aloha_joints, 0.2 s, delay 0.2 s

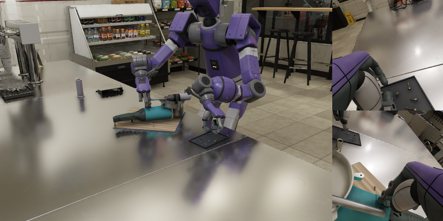R joints 71 23 -36 97 49 -77 -3, 567 -46 89, -1 6 -100, 71 70 4, 0, tips 17 51 121, 25 48 125, 8 50 124, -10 43 57. L joints 57 28 -28 99 -7 -106 107, 562 306 35, 32 1 -95, -9 -99 -4, 5, tips 17 -32 106, 18 -62 108, 6 -43 74, -10 -40 66. Torso joints 377. Base. Camera 1572 925 572, -72 -61 -34, -64 77 -2
[1.002, 0.492, -0.492, 1.722, -0.125, -1.854, 1.870, 0.06, 0.017, -0.032, 0.106, 0.018, -0.062, 0.108, 0.006, -0.043, 0.074, -0.010, -0.040, 0.066, 1.247, 0.409, -0.631, 1.687, 0.862, -1.338, -0.047, 0.00, 0.017, 0.051, 0.121, 0.025, 0.048, 0.125, 0.008, 0.050, 0.124, -0.010, 0.043, 0.057, 0.377, 0.000, 0.000, 0.000]

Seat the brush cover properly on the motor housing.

[1.002, 0.491, -0.492, 1.721, -0.126, -1.854, 1.870, 0.05, 0.017, -0.032, 0.106, 0.018, -0.061, 0.107, 0.006, -0.043, 0.074, -0.010, -0.041, 0.066, 1.243, 0.409, -0.633, 1.683, 0.862, -1.338, -0.048, 0.00, 0.018, 0.071, 0.110, 0.020, 0.036, 0.119, 0.005, 0.039, 0.117, -0.010, 0.043, 0.057, 0.377, 0.000, 0.000, 0.000]
